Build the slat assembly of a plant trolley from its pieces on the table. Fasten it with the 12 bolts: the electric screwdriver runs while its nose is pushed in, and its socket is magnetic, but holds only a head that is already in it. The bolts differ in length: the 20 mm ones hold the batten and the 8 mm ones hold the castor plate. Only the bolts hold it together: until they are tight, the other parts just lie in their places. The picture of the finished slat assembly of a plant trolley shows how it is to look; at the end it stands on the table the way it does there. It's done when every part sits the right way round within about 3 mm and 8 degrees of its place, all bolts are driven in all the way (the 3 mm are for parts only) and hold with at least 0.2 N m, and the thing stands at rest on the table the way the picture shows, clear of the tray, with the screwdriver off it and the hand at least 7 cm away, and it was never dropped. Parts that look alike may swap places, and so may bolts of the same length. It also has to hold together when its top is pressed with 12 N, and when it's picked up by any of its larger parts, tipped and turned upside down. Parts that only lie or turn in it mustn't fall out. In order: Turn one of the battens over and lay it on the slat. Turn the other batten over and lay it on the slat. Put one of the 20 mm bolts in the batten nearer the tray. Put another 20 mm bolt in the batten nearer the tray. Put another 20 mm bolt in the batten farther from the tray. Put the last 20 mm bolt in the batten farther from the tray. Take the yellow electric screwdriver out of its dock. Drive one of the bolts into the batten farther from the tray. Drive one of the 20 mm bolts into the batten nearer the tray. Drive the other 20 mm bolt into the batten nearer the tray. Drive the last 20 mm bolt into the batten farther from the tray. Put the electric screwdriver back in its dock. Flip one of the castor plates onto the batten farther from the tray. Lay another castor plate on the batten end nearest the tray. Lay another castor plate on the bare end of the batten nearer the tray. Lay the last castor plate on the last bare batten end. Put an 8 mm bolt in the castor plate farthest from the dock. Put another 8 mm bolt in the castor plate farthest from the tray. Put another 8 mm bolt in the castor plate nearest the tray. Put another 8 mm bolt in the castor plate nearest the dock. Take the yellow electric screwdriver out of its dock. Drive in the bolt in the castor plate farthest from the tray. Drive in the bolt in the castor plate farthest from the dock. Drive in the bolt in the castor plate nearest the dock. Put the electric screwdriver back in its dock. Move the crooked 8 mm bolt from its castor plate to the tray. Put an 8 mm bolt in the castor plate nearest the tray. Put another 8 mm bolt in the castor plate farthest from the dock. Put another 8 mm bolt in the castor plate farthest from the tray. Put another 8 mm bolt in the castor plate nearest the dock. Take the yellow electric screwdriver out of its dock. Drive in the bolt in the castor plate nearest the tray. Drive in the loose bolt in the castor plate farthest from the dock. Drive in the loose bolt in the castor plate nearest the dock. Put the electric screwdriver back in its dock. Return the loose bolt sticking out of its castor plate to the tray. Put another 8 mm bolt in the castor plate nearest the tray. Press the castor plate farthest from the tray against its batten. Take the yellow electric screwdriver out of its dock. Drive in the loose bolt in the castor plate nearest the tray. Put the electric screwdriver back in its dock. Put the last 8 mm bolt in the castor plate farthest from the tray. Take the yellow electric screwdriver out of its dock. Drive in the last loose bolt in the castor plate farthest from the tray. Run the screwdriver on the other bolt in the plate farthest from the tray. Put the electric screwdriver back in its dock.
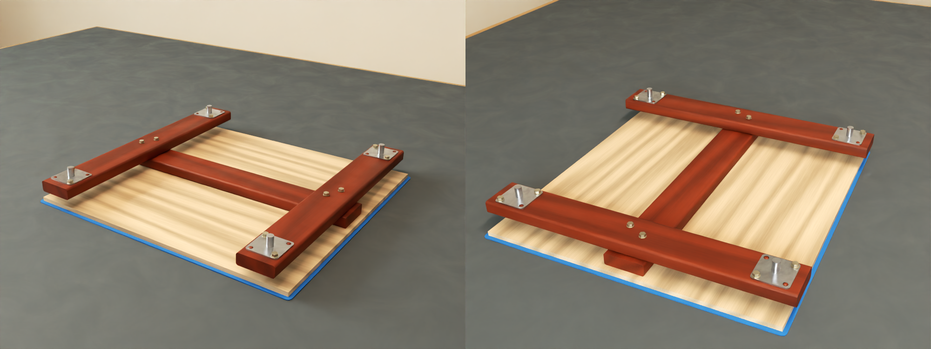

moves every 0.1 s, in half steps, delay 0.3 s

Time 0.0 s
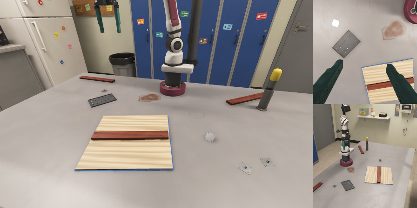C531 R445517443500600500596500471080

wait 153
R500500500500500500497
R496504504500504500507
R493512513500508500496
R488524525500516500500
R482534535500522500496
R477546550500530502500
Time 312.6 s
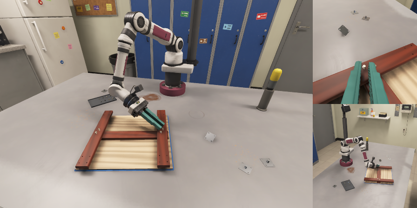C531 R504596364576548455448503415012

R485494509
R492498507
R496500504
R498502502
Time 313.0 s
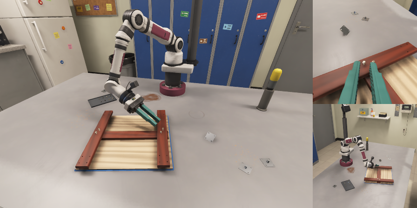C531 R499594367576548455447503415014

hold
hold
hold
hold
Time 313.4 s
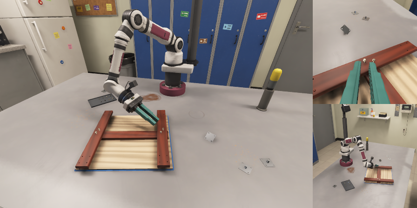C531 R498594367576548455447503415014

hold
hold
hold
hold
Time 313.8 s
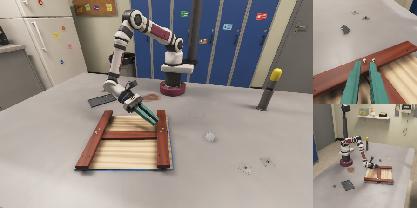C531 R498594367576548455447503415014

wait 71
R500500500500500500504
R502496502
R502490502500500500517
R512484505500496500500
R527478508500492500513
R545472513498488500500
R563470518498484500513
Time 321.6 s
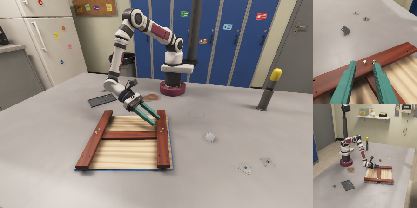C531 R499592368576548455448503415031

R582470522500478500500
R598472525500474500509
R608476529500472500500
R610480533500470500500
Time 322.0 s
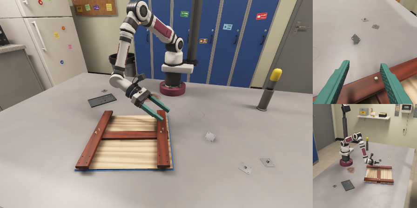C531 R512586371580548464458502409057

R610482531500470498500
R610484527500470498500
R608486525500470500500
R606490527500472500500
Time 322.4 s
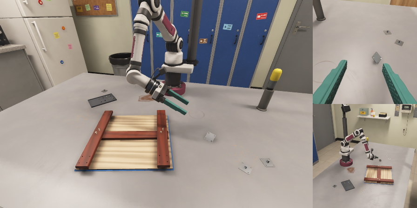C531 R536581377585549481477502403066

R604492531500472498500
R605490535498470498500
R607490537498470498500
R609490537500472500500
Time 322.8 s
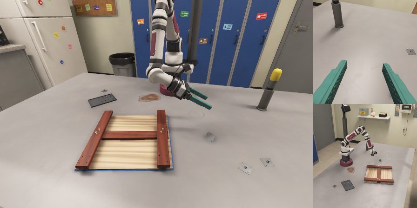C531 R556579382587550497495502400066

R607490537500472500500
R603488539500472498500
R603488537500472498500
R603492533500472498500
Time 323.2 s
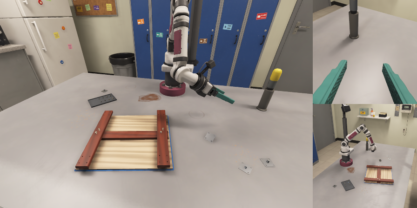C531 R581577390585550517519501402066

R602494527500472498500
R600494525500474500500
R590492524498476500500
R578492525498482498500
